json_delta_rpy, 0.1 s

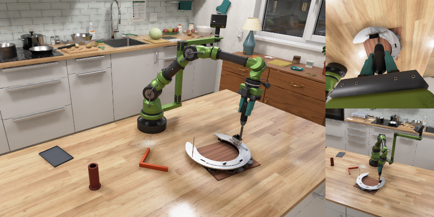R 455 203 224, -1 -16 -99, 100 -9 0, 31. Camera 1101 -796 747, -71 56 -42, 61 79 3

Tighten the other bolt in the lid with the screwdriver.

{"arm": {"position": {"x": 0.0, "y": 0.0, "z": -0.6}, "grip": 0.00}}
